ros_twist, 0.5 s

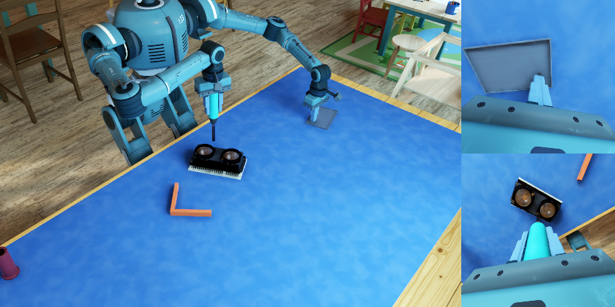R 379 -40 228, 1 0 -100, -36 -93 0, 34. L 506 414 20, 0 0 -100, -6 -100 0, 0. Base. Camera 1230 -883 1056, -51 56 -65, 73 68 2

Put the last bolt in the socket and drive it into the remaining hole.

right_twist: {linear: {x: 0.000, y: 0.000, z: 0.000}, angular: {x: 0.00, y: 0.00, z: 0.00}}
right_gripper: {position: 0.000}
left_twist: {linear: {x: -0.004, y: -0.001, z: 0.024}, angular: {x: 0.00, y: 0.00, z: 0.00}}
left_gripper: {position: 0.014}
cmd_vel: {linear: {x: 0.000, y: 0.000}, angular: {z: 0.000}}
